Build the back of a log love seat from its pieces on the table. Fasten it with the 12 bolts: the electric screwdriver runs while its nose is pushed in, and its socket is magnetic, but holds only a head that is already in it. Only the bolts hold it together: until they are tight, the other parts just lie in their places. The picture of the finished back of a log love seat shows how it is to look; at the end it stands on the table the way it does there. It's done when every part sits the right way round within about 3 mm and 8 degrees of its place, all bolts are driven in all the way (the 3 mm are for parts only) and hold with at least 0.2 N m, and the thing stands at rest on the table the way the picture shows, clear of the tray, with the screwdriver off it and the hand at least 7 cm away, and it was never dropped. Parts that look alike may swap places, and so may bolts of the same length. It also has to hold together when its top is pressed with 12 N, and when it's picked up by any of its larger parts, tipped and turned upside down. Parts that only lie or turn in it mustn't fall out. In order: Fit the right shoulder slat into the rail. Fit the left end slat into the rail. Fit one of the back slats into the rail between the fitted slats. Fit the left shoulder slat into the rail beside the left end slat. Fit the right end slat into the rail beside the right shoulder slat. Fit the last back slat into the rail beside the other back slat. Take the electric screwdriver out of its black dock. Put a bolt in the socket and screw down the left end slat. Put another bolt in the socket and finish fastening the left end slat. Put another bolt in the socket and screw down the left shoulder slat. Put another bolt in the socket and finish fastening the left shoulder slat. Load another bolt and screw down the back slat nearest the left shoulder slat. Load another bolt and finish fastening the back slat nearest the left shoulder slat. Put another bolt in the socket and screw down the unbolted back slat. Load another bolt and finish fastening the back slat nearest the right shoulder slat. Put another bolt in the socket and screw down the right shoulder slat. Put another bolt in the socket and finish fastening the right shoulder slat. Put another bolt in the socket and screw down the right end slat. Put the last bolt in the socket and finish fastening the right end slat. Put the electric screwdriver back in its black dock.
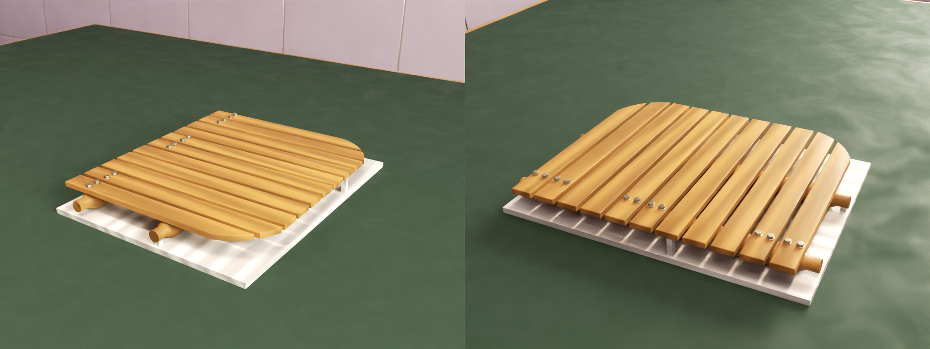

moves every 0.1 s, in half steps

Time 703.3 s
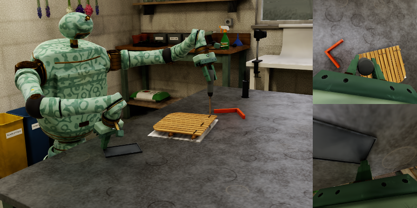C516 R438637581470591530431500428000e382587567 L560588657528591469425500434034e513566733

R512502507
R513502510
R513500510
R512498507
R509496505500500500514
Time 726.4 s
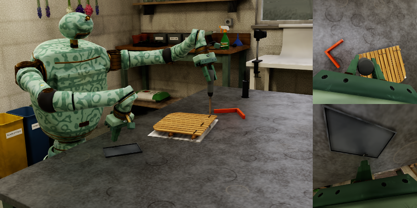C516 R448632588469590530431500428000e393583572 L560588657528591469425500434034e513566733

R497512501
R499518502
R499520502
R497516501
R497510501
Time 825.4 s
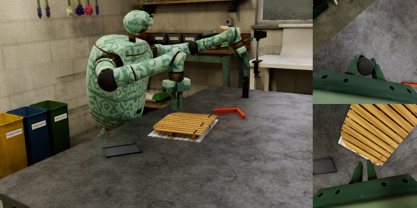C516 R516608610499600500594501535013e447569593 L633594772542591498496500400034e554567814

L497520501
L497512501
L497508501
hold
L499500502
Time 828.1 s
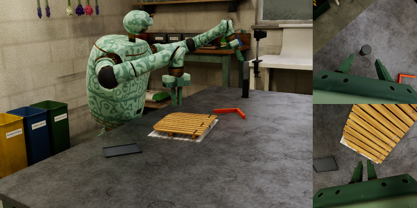C516 R515603610499600500594501535013e447567593 L622583773542591498496500400062e551562820

hold
hold
hold
hold
hold
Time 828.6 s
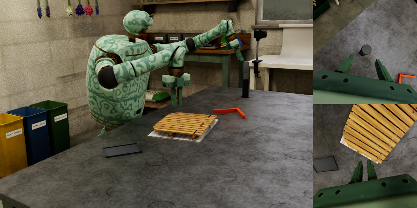C516 R515603610499600500594501535013e447567593 L622583773542591498496500400062e551562820

done
